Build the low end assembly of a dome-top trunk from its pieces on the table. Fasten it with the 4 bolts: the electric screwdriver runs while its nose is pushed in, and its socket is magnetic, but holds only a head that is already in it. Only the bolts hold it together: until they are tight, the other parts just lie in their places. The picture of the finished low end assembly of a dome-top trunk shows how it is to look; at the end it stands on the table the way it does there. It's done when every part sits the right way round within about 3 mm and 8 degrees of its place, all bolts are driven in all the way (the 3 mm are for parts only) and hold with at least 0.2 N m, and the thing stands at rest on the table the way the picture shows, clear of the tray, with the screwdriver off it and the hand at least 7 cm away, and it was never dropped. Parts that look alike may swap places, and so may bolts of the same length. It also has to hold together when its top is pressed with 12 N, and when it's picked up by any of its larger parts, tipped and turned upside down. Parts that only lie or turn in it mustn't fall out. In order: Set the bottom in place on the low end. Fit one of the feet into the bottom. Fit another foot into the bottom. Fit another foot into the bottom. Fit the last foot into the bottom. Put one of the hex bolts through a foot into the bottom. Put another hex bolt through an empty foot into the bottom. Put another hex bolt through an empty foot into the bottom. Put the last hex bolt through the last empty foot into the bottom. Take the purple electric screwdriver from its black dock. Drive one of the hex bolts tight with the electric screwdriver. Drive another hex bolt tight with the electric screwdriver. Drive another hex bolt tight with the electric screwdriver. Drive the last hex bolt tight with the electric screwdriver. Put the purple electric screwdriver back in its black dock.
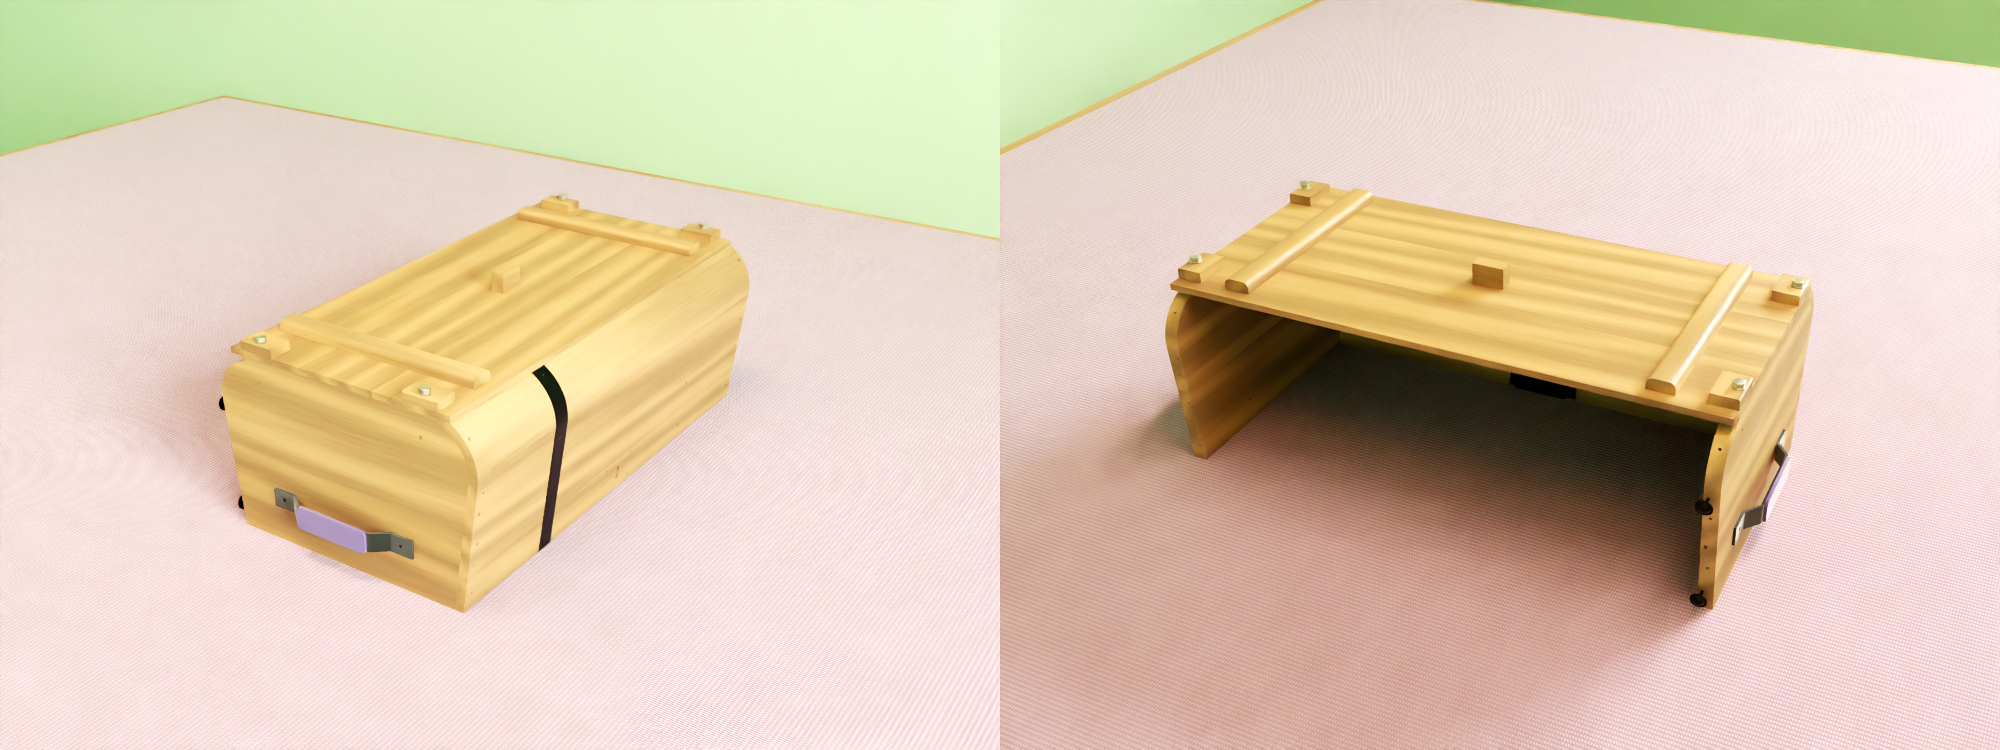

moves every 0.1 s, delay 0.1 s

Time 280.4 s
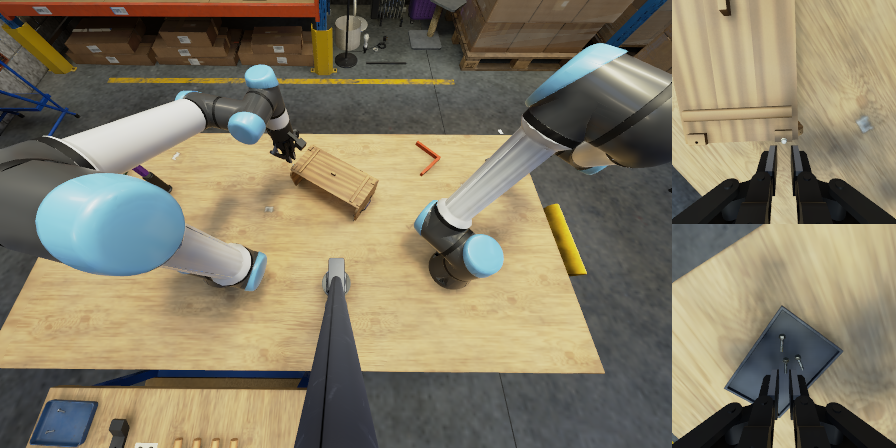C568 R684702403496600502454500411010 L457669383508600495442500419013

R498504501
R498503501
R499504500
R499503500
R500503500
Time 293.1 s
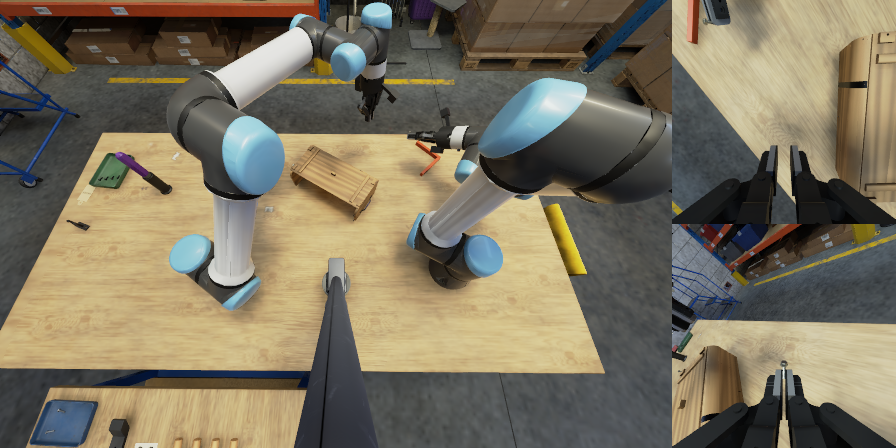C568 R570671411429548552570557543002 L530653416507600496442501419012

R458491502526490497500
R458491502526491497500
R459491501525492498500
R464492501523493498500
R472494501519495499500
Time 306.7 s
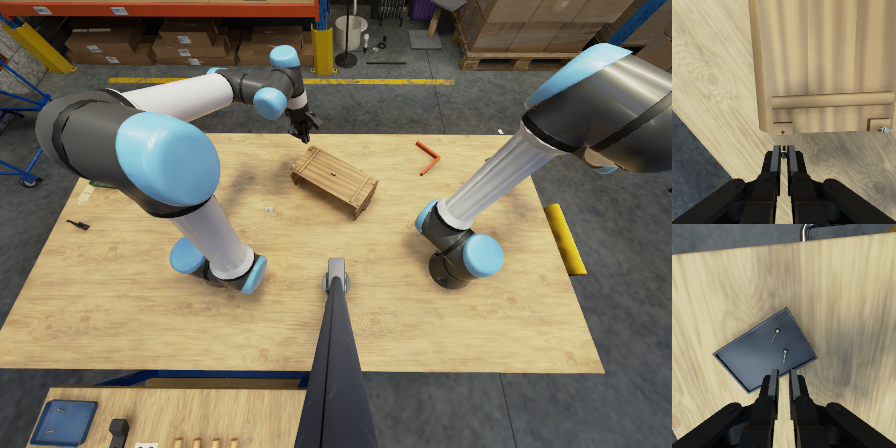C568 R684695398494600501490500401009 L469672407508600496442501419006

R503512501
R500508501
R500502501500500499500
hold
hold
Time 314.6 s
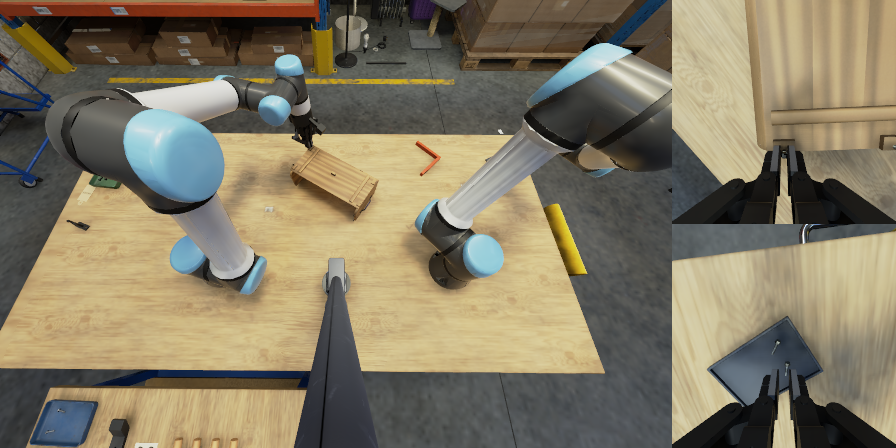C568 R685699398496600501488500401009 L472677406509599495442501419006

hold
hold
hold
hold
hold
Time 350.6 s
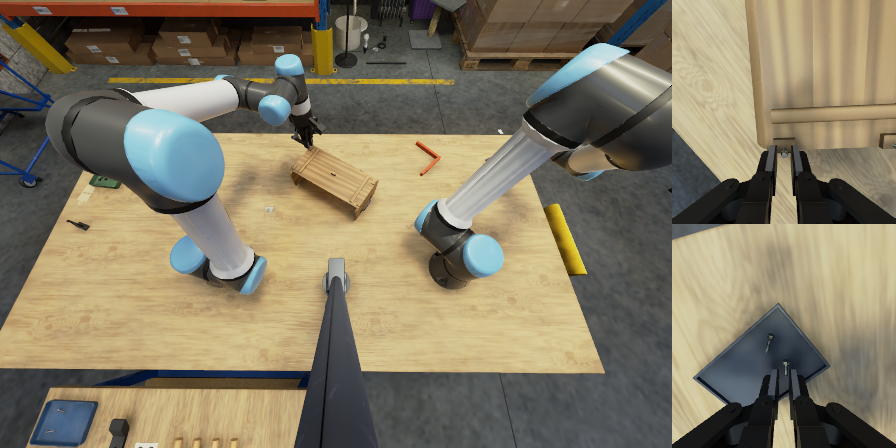C568 R682704399496600501477500403009 L472677406508600495442500419013

R507492498503499513500
R508493497503499516500
R509493497504500516500
R509494497504500514500
R508496498503500512500
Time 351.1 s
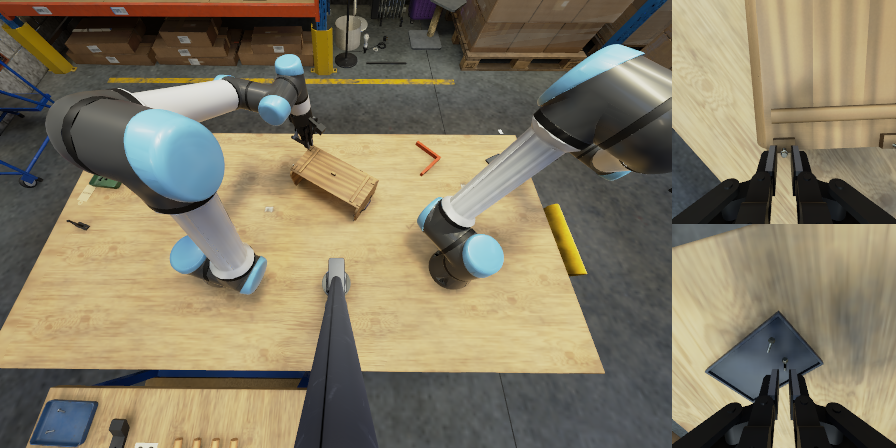C568 R685700398474596506478500403009 L472677406508600495442500419013

R505498499501500509500
hold
hold
hold
R500500500501500500500
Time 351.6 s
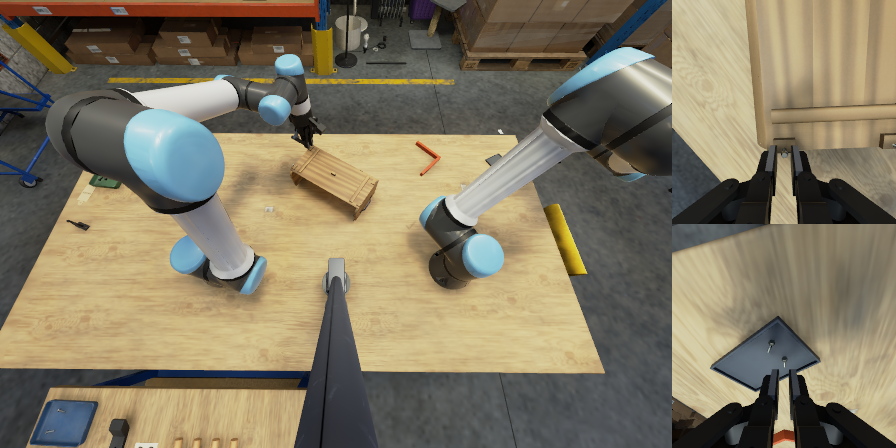C568 R688699397462592509478500403009 L472677406508600495442500419013

hold
hold
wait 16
R498501501500499500500
R496503501
R495504501
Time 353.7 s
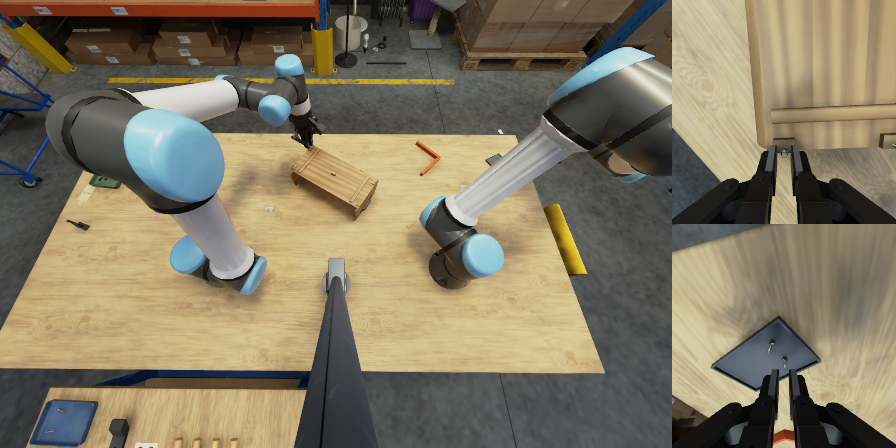C568 R687699397462592509478501402009 L472677406508600495442500419013

R496503501500499500500
R496503501
R495504501
R495504501500499500500
R496503501
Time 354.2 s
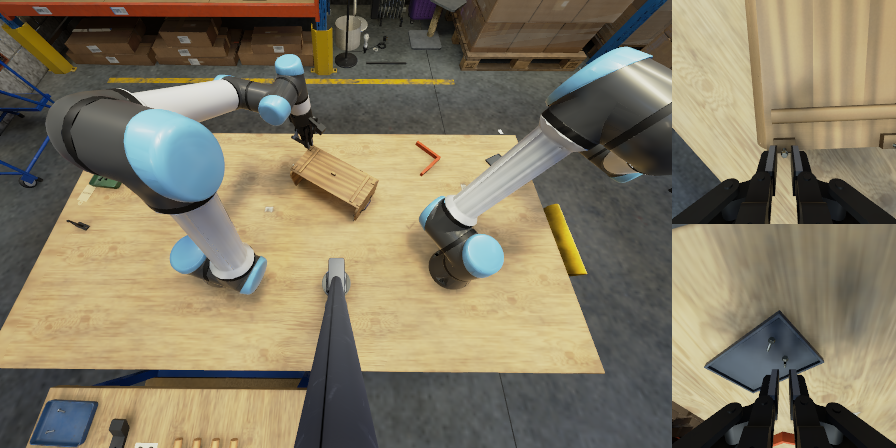C568 R685701398462592509479501402009 L472677406508600495442500419013

R496503501500499500500
R496503501
R497503501
R498503501
R499503500
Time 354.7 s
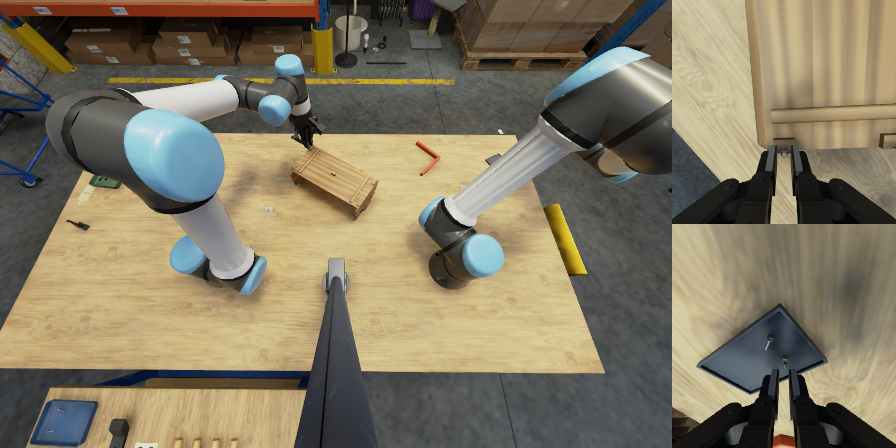C568 R683702398461592508481501402009 L472677406508600495442500419013

R499503500
R499502500
R499502500
R500502500500499500500
R500503500
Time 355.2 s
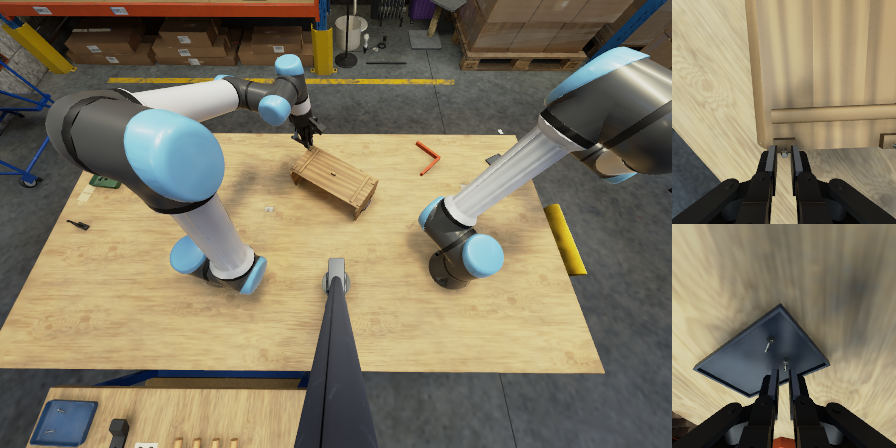C568 R682704398462592508481501402009 L472677406508600495442500419013

R500503500
hold
R500502500
R500502500
R500503500
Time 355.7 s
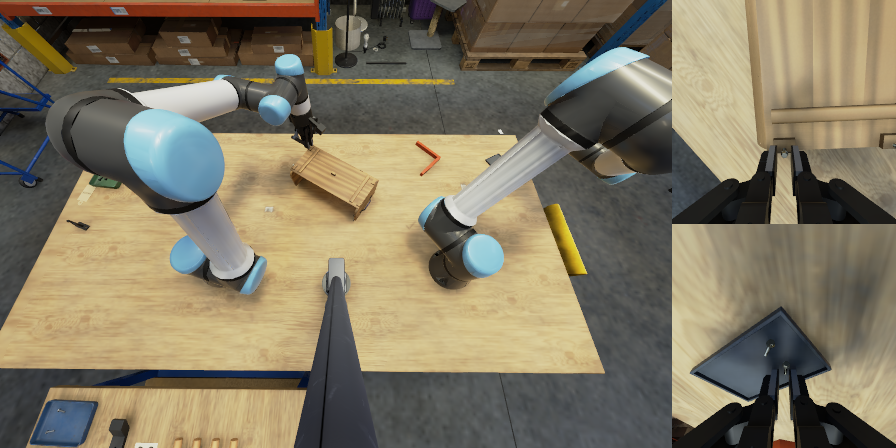C568 R682705398461592508482501402009 L472677406508600495442500419013

R500500500
hold
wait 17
R500500500500500500490
R500501500
hold
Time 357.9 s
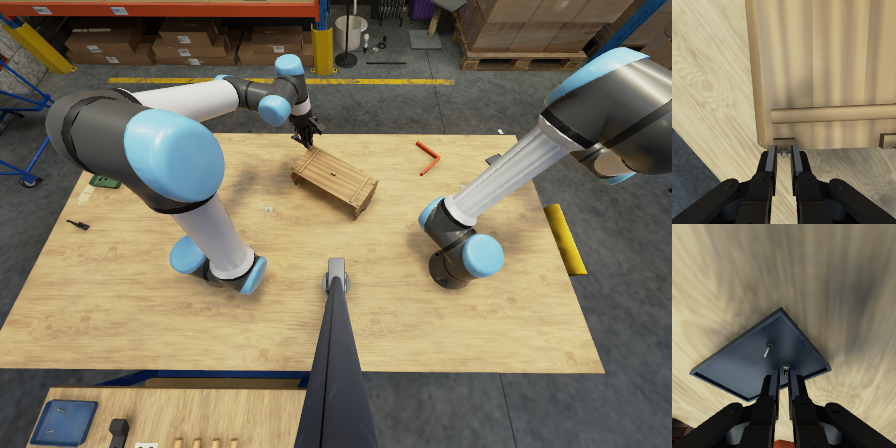C568 R682705398461592508482501402002 L472677406508600495442500419013

hold
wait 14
R499501499
R499495499 L500495500
R498488500 L500490500
R495483502502498500500 L500487500
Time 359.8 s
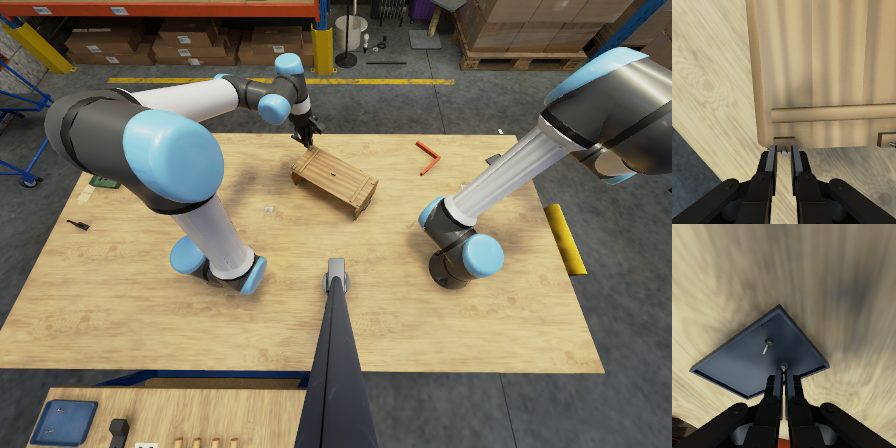C568 R682704398461592508482501402002 L472675406508600495442500419013

R489482503503495501500 L501487501
R478484503507489501500 L507486503
R467486503511484501500 L513486504
R459487503514480501500 L518485505
R455487503515479501500 L521485507500500500503
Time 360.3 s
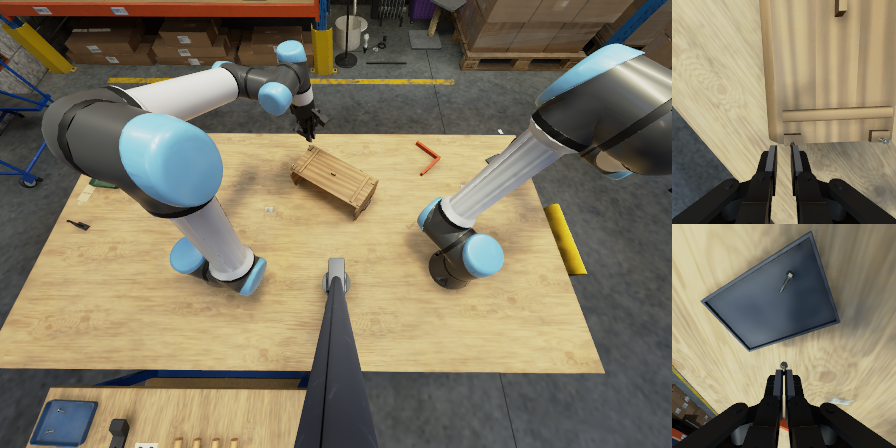C568 R670695400459590512501514401002 L476668407508600495442500419013

R452487504516478501500 L525485507500500500503
R452487504517478501500 L528485506500500500495
R453487505517479501500 L530485508
R453487506518479500500 L532487510500500500500
R453487506518479499500 L533487511
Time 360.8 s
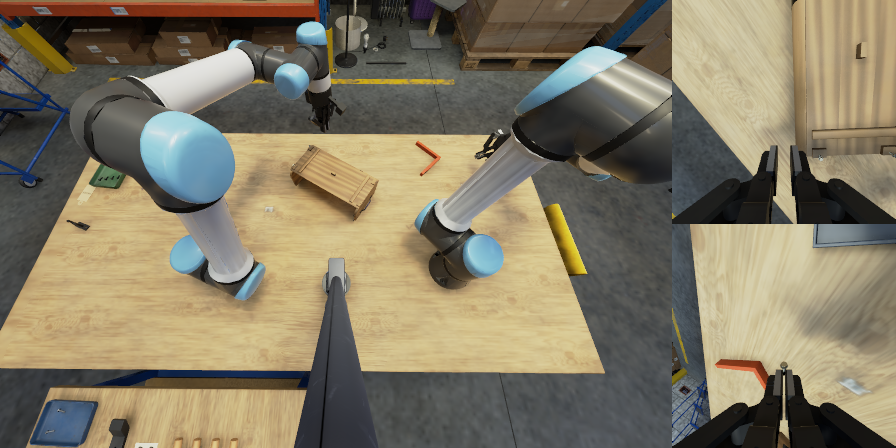C568 R644688402452585521539542418002 L490660412507600495442500419012

R452487506518480499500 L534486510
R452488505518480499500 L533485509
R453489504519480498500 L531485508501500500500
R453489503520481498500 L530487507
R452487504520481498500 L528489508
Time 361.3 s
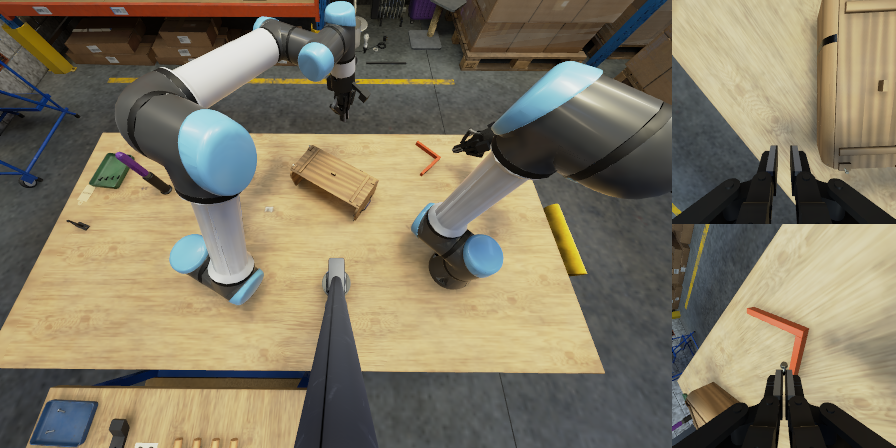C568 R618682404445578530566562457002 L508652417507600496442500419012

R451487504520481497500 L526492507
R450487504520481496500 L524493506
R451487505521482496500 L523495504
R452488507521482496500 L521498503500500500500
R451488506521483496500 L517504500
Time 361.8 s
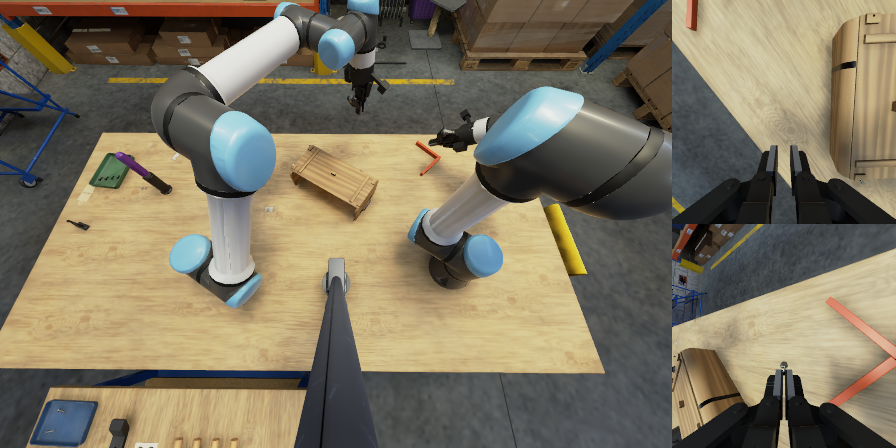C568 R592675407439570537577563507002 L522648420507600496442500419012

R451488504521484496500 L512509497
R451487503522484495500 L509511496
R452487503522484494500 L507511495
R453488503522485494500 L506509495
R453489503522485494500 L504507496
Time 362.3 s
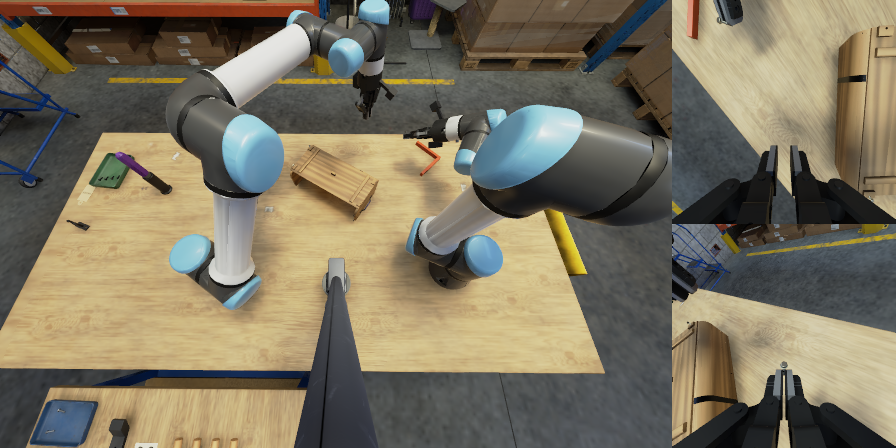C568 R565668409435562544574542552002 L528652418507600496442500419012

R454488504522486494500 L502505498
R457488505520487495500
R464490505517490496500
R472493504514492497500
R479496503511494497500
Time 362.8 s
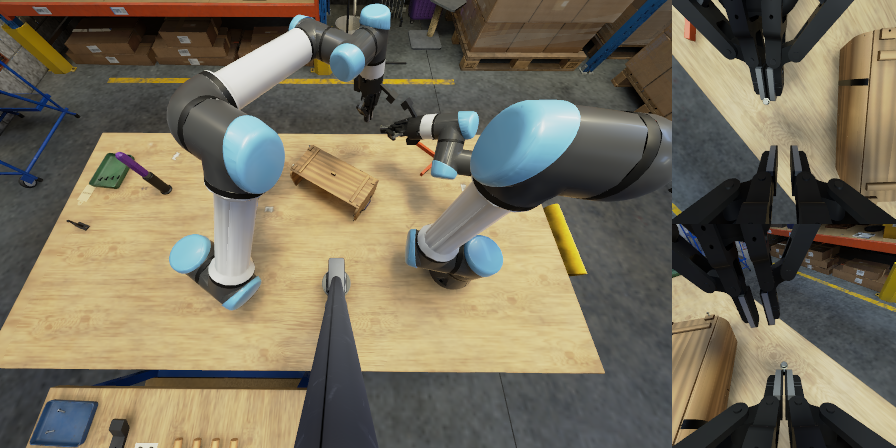C568 R543662411430553548562510578002 L528654417507600496442500419012

R483498502509495498500
R490499501505497499500
hold
hold
hold
hold
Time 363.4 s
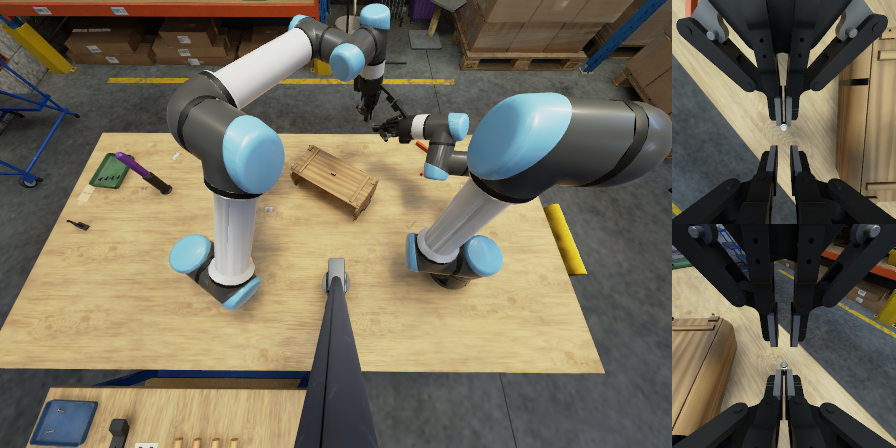C568 R537661411429550549557500582002 L528654417507600496442500419012

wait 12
L501500499
L502501498
L503501498
L504501498
L504502497
L504502497
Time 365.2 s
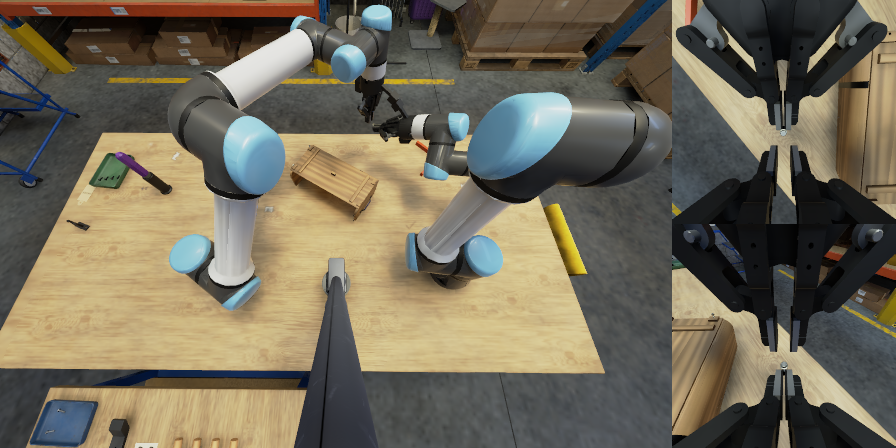C568 R537661411429550549557500582002 L530654416507600496442500419012

L504501498
L504501498
L504502497
L504502497
L503501498
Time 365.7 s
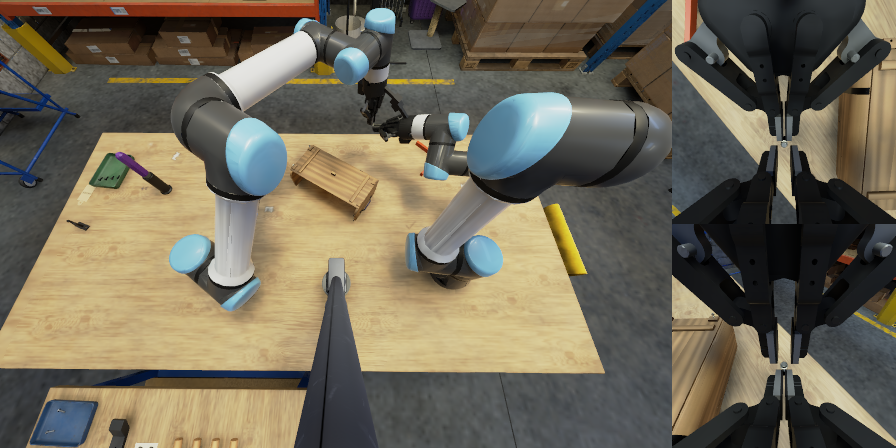C568 R537661411429550549557500582002 L532655415507600496442500419012

hold
hold
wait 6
L500501499
hold
L500501500
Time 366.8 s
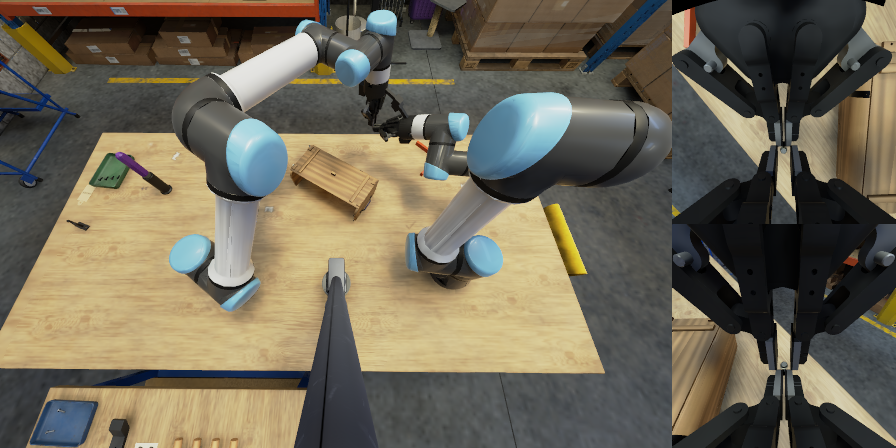C568 R537661411429550549557500582002 L533656414507600495442500419012

L500502501
hold
L500501500
L500501500
hold
hold
hold
L500502500
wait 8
L500501499500500500488
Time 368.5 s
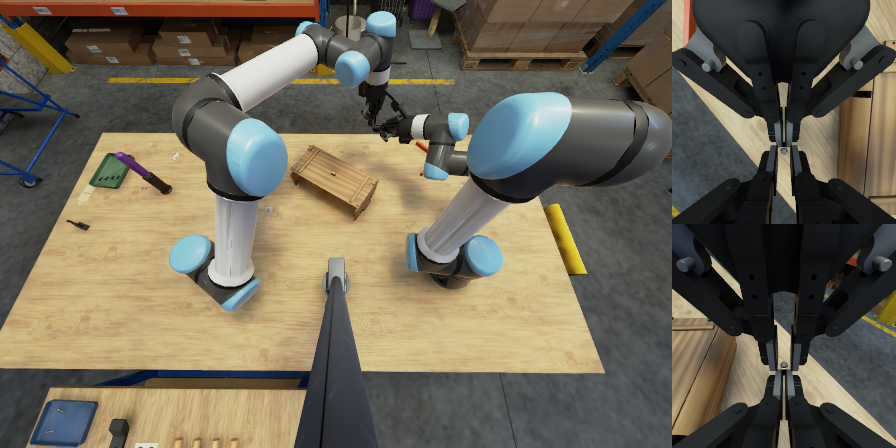C568 R537662411429550549557500582002 L533657414507600495442500419012

hold
hold
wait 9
R500499500500501500514
R500499500500501500505
hold
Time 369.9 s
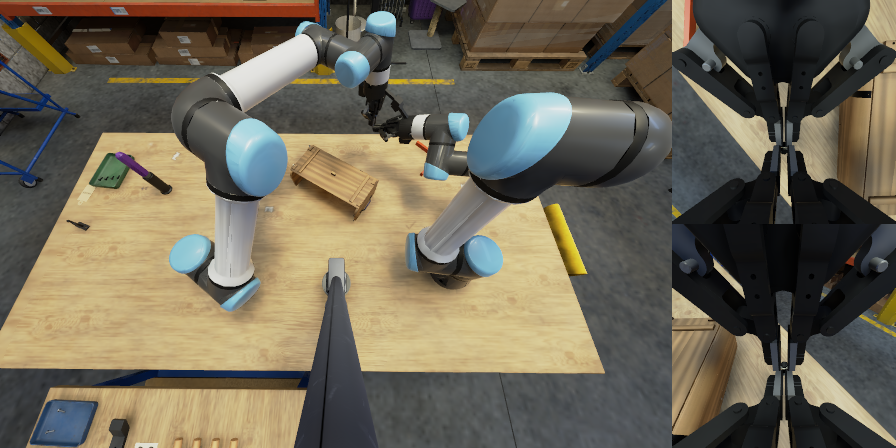C568 R537662411429550550558500582004 L532656414507600496442501419006

hold
L501502500
hold
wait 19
R502500499 L500500500
R507499496 L499496501
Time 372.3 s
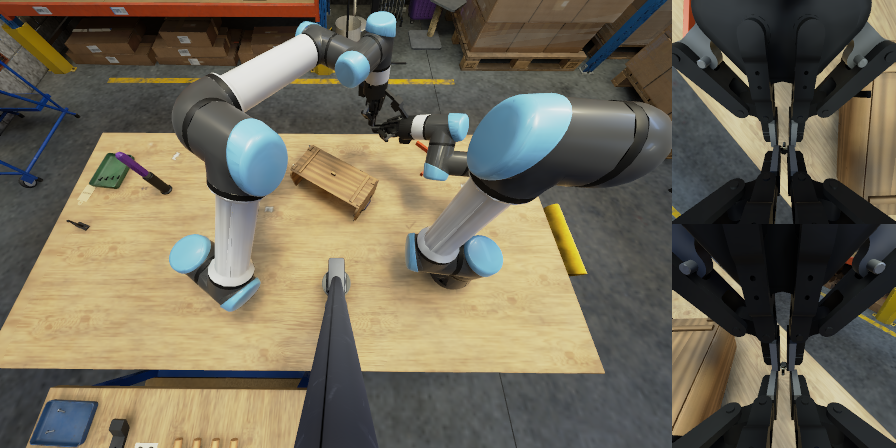C568 R537662411430550550558500582011 L532657414507600495442500419006

R513499493 L497492501
R517501492498501501500 L497490498
R522504493494503501500 L497492492
R529506495488507503500 L495496483
R535507497483511504500 L494500475
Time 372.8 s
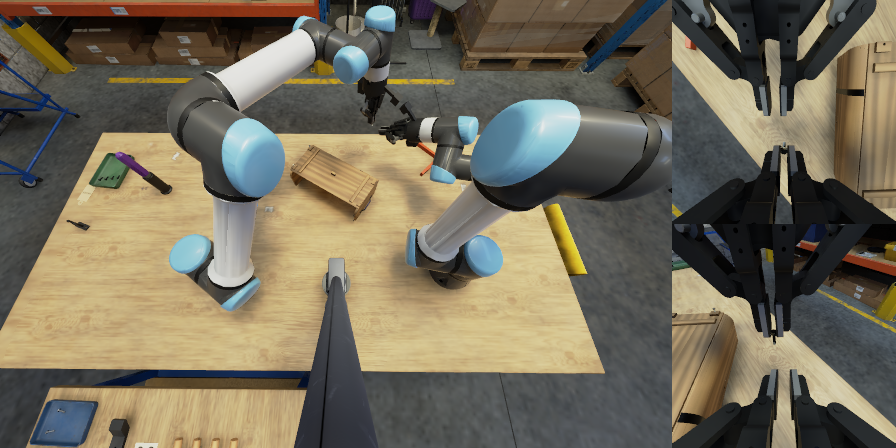C568 R544662408430551550559504580011 L531653413507600495442500419006

R540510497480513504500 L493503468
R542512497478514504503 L492504464
R543511498478516504500 L491504463
R543510498479517504495 L491504462
R544510498479517503500 L492503460
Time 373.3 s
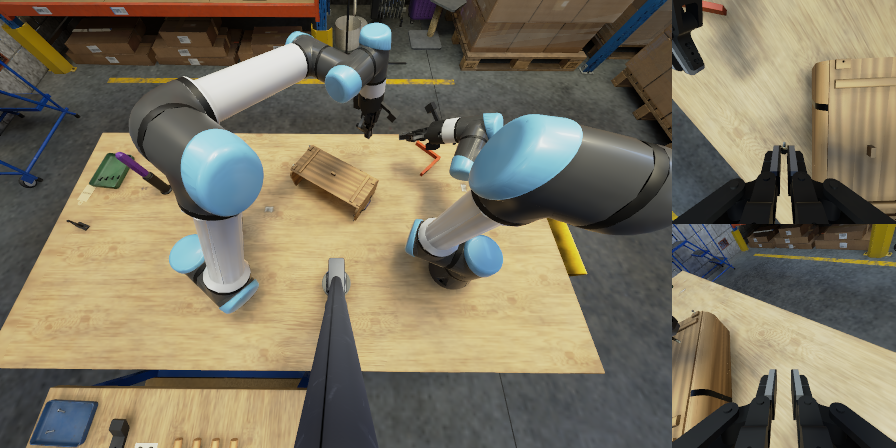C568 R566667406436562546575536556014 L527655396507600496442501419006

R545510498479517503500 L492503460
R545508497479518503500 L492505460
R543507496480519502500 L492506462
R541506497481519501500 L492505462
R541508498481520501500 L492505462
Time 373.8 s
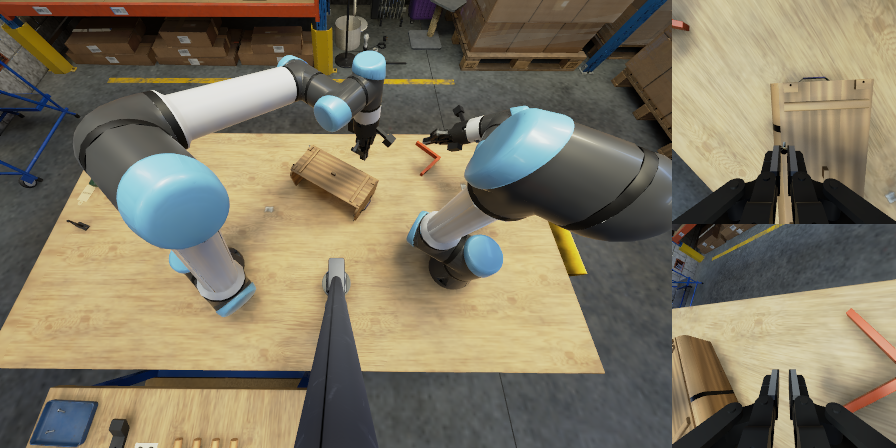C568 R590672405445573540582555513009 L523657374507600496442501419006

R543509499481521501500 L493505463
R544511499482521501500 L494504466
R545511499483521501500 L494505468
R545510499484522501500 L495506472
R543509497484522500500 L494506475
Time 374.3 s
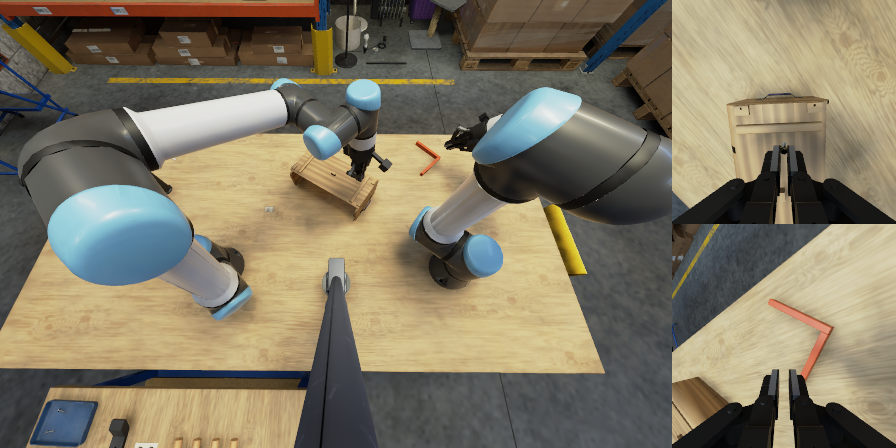C568 R613677404456583533575554463009 L519660355507600496442501419006

R542508497484522499500 L494506479
R543508499485523499500 L496508484
R544509500486524499500 L498510488
R544509500487523498500 L500511494
R545510500487523497500 L501512499
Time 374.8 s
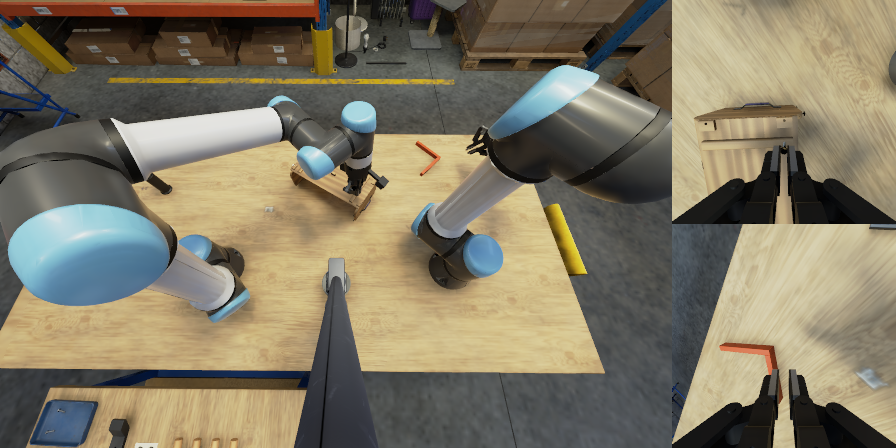C568 R636681403467591524549539422009 L517664344507600495442500419006

R546511499488524497500 L500513500
R545511498489525497500 L499511500
R545510497489525497500 L499510500
R545508497490524496500 L499508500
R544508497490524495500 L500504500
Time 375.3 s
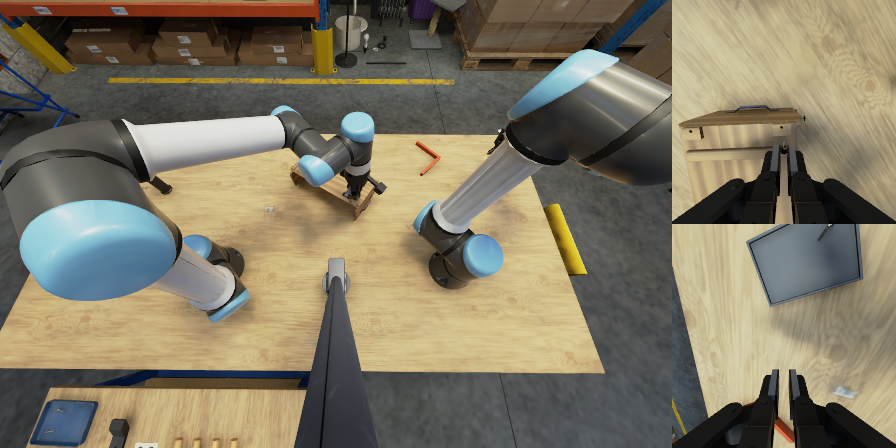C568 R661687401479597515509517402009 L517671344507600495442500419006

R543509497491525495500
R542508497492525495500
R539507498493523495500
R533508499494519495500
R526512500496515495500
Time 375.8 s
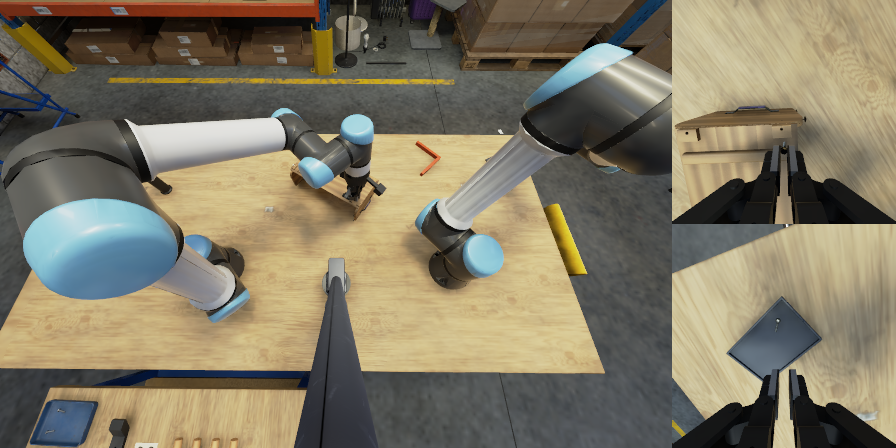C568 R684691400491599506466503406009 L517672344507600495442500419006

R516514501498510497500
R508515501499505498500
R503513501
R500511500
R500505500
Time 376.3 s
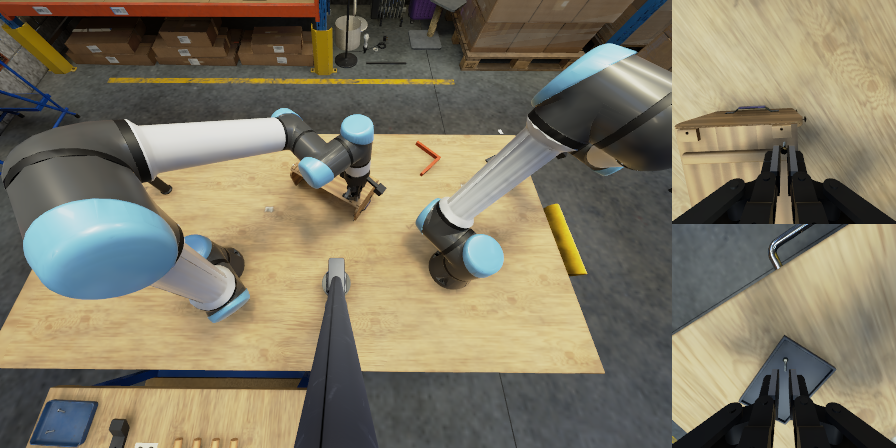C568 R692698400496600502450500413009 L517672344507600495442500419006

hold
R500500500
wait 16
L501501499
L503503498
L504504498
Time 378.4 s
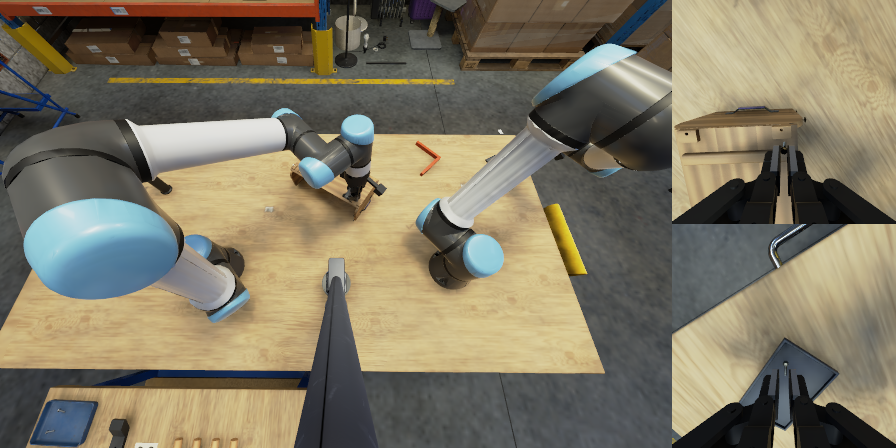C568 R692699400497600503451501413009 L517672343507600495442500419006

L504503499
L504502499
L505503498
hold
hold
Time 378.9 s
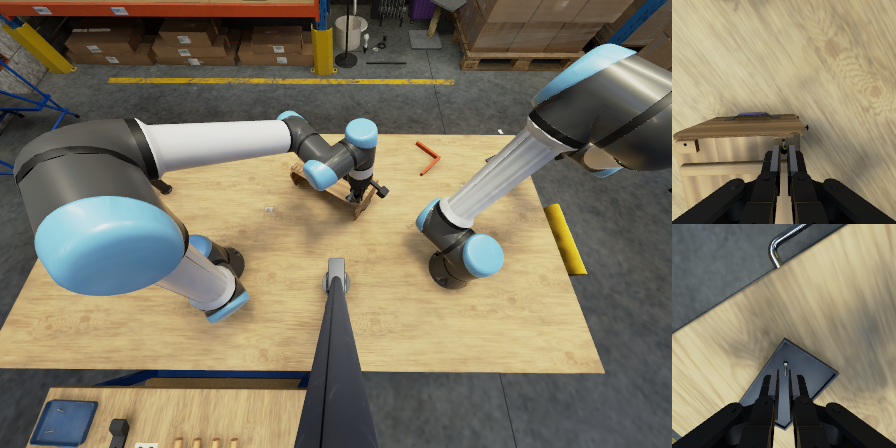C568 R692699400497600503451501413009 L519674343507600495442500419006

hold
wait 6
L500499500500500499500
hold
hold
hold
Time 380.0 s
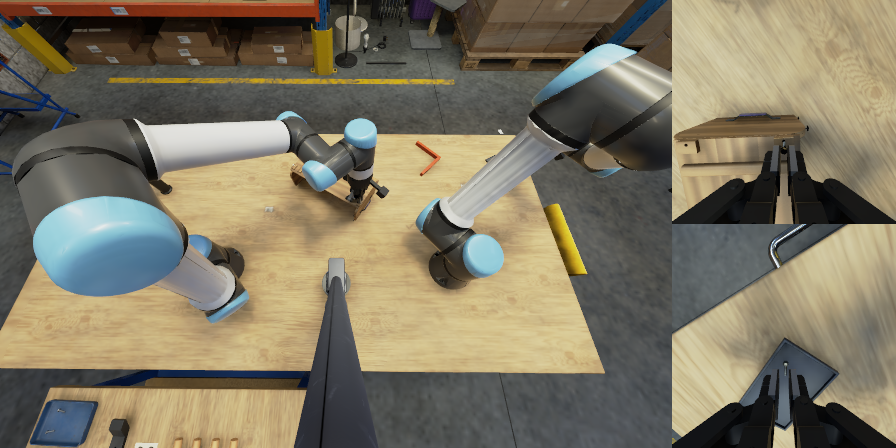C568 R692699400497600503451501413009 L519673343508600495442501419006

L501500500501500500500
hold
L500500500
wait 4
L500501500
hold
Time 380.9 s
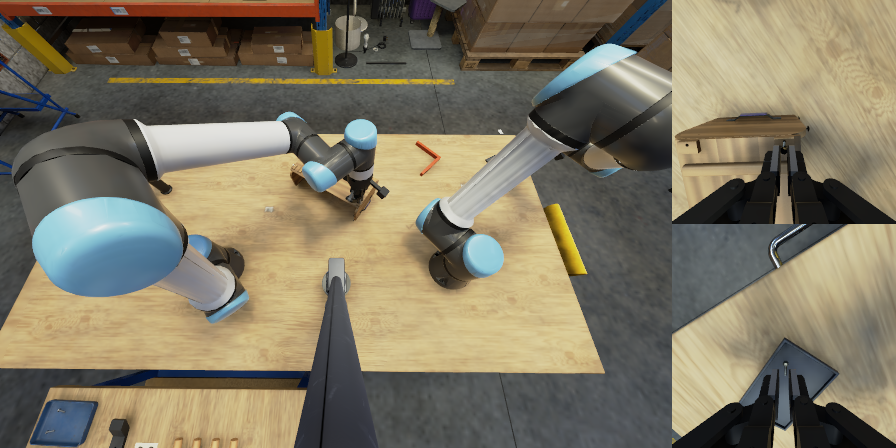C568 R692699400497600503451501413009 L519673343508600496442501419006

L500501500
L500501500
hold
L500501500
L500501500
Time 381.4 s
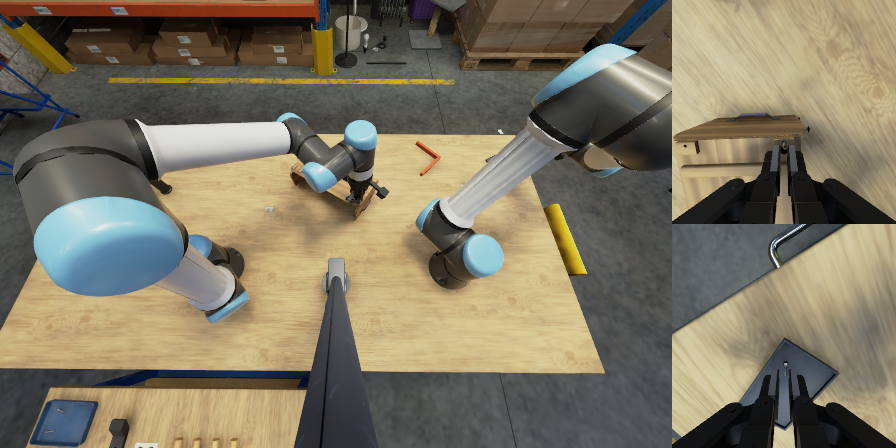C568 R692699400497600503451501413009 L519674343508600496442501419006

L500502500
hold
L500501500
hold
L500501500
hold
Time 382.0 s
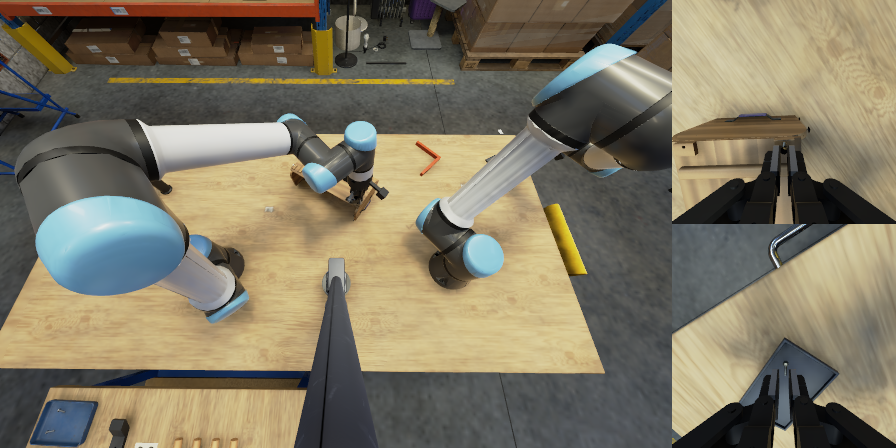C568 R692699400497600503451501413009 L519675343508600496442502419006

L500501500
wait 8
L500501500
hold
L500501500
L500501500
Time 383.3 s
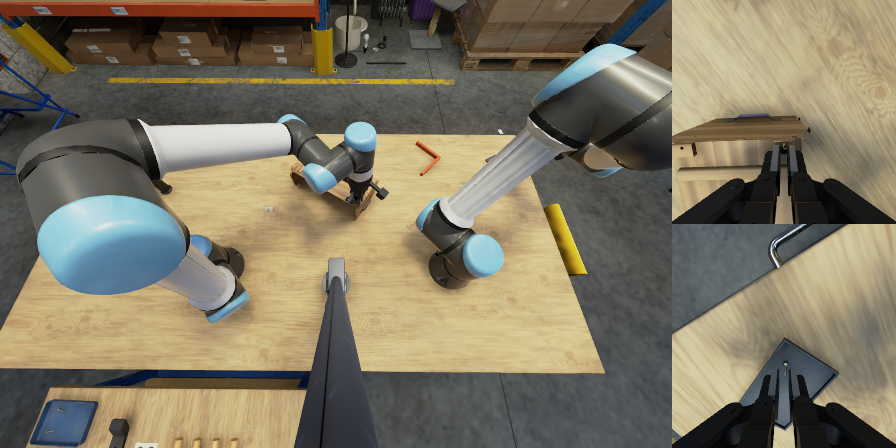C568 R692699400497600503451501413009 L519675343508600496442501419006

L500502500
L500502500
hold
L500501500
L500502500
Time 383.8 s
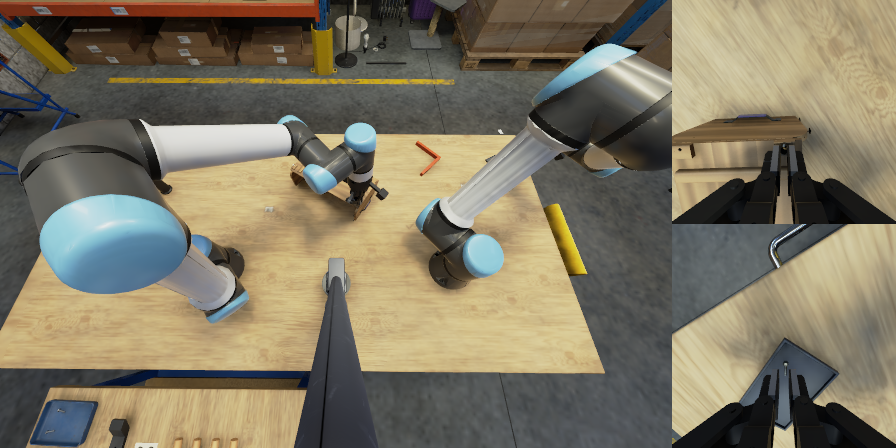C568 R692699400497600503451501413009 L519676343508600496442501419006

hold
L500501500
L500501500
L500502500
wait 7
L500502500500500500514
L500501500500500500507
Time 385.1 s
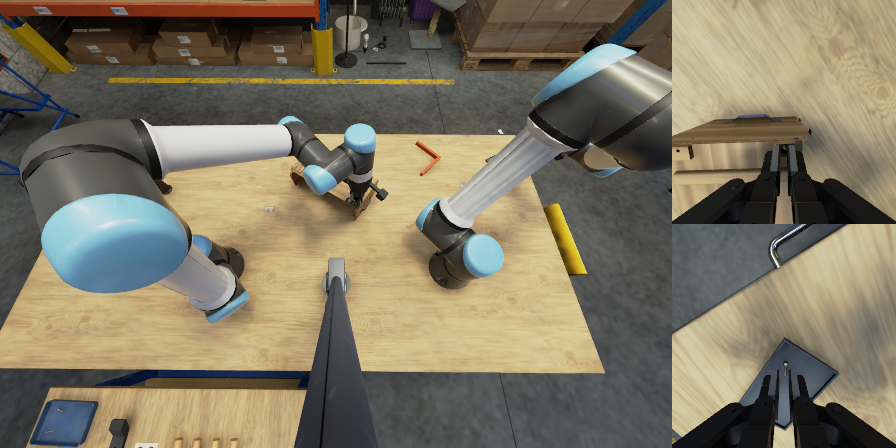C568 R692699400497600503451501413009 L519677343508600496442502419006

hold
L500499499
L500499499
hold
hold
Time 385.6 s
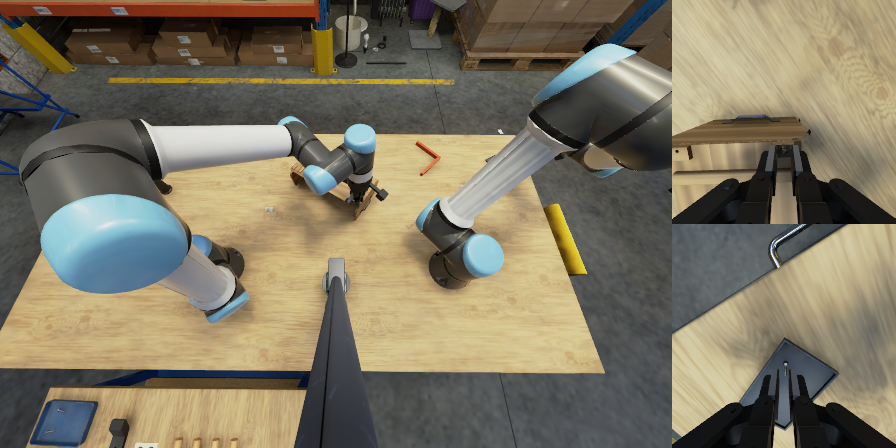C568 R692699400497600503451501413009 L519677342508600496442502419013

hold
hold
hold
hold
hold
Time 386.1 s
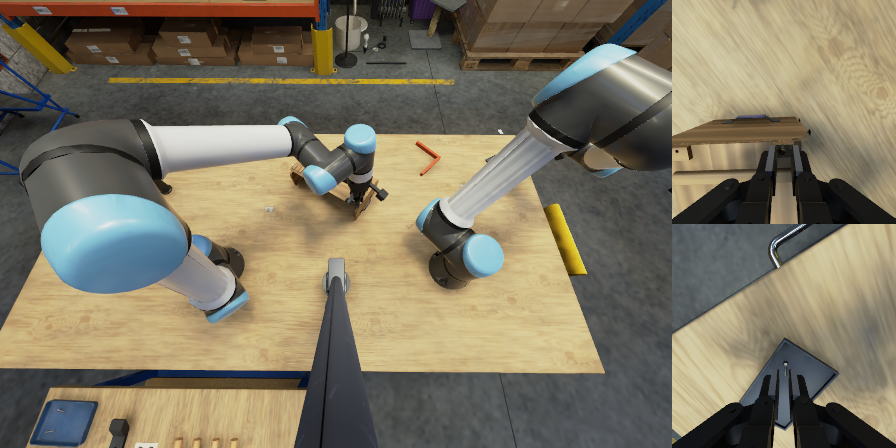C568 R692699400497600503451501413009 L519677342508600496442502419013

hold
hold
hold
hold
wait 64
R499502501
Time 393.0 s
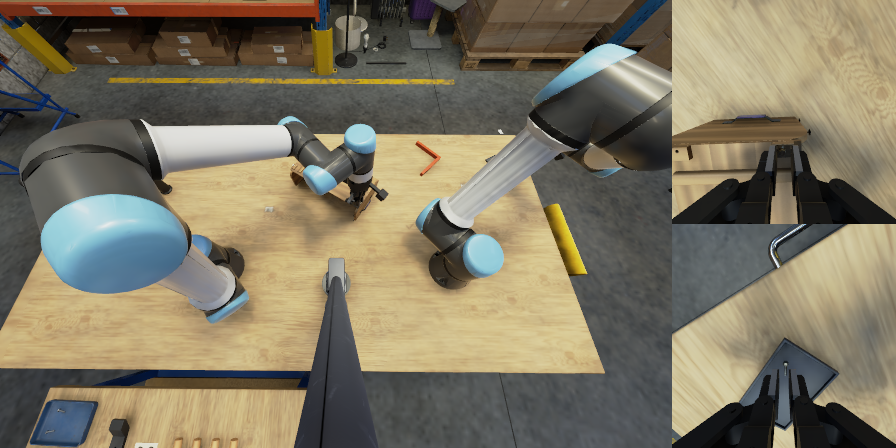C568 R692699400497600503451501413009 L519677342508600496442502419013

R497503501
R496504501500501500500
R497504502
R497504502
R497504501
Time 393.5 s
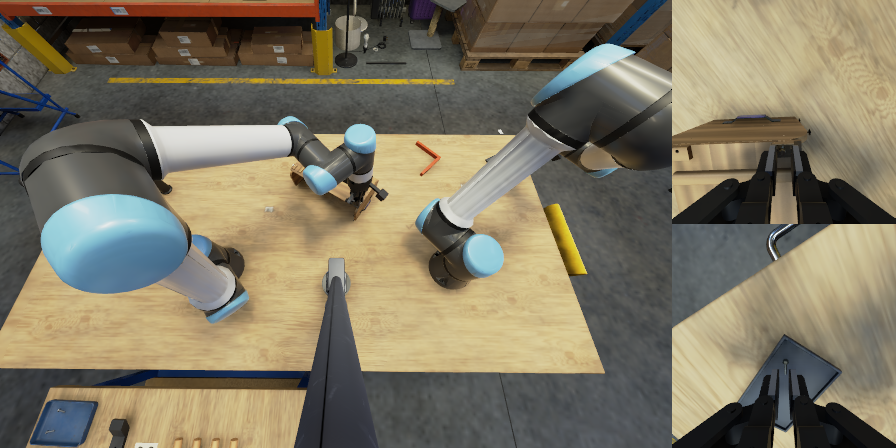C568 R691701401497600503450501413009 L519677342508600496442502419013

R497504501
R497504501
R497503501
R498503501
R499503501
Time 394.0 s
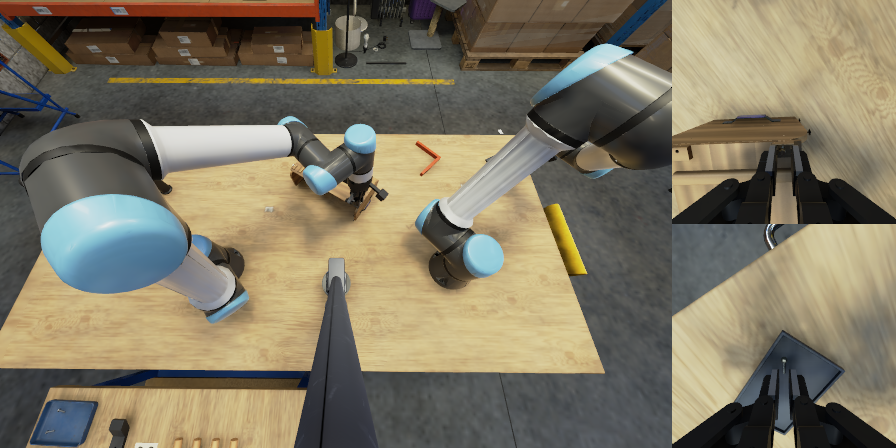C568 R689703401497600503450501413009 L519677342508600496442502419013

R499503501
R499503500
R499502500
R500502500
R500502500
